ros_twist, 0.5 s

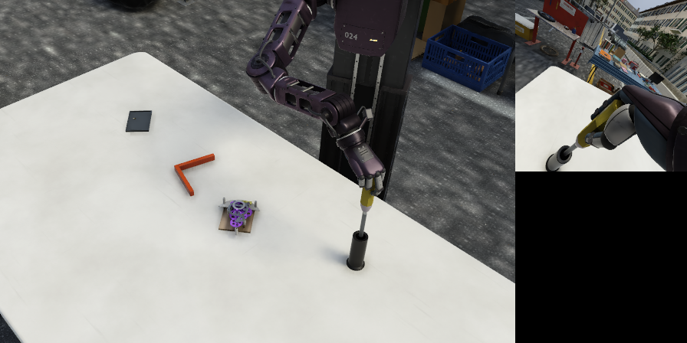R 541 152 276, -3 19 -98, 62 78 13, 20, tips 13 12 105, 20 43 106, 5 46 106, -8 36 47, -18 35 42. Base. Camera 1515 258 1164, -69 -28 -66, -38 93 1

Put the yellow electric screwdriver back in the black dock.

twist: {linear: {x: 0.002, y: 0.000, z: -0.024}, angular: {x: 0.00, y: 0.00, z: 0.00}}
gripper: {position: 0.005}
thumb: {thumb_x: 0.000, thumb_y: 0.000, thumb_z: 0.000}
index: {index_x: 0.000, index_y: 0.000, index_z: 0.000}
middle: {middle_x: 0.000, middle_y: 0.000, middle_z: 0.000}
ring: {ring_x: 0.000, ring_y: 0.000, ring_z: 0.000}
little: {little_x: 0.000, little_y: 0.000, little_z: 0.000}
cmd_vel: {linear: {x: 0.000, y: 0.000}, angular: {z: 0.000}}
